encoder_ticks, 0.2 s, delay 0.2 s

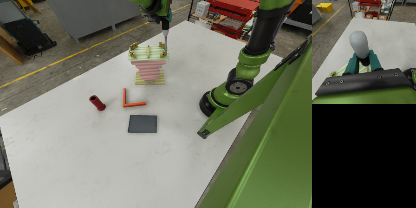R joints -16 12 22 92 -101 126 -118, 377 51 1108, 23 -81 -54, -93 -34 12, 32. Camera 28 452 1291, 36 -36 -86, -71 -71 0
1863,2190,2298,3099,897,3480,706,32

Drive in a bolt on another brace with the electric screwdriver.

1859,2172,2303,3122,894,3475,738,22
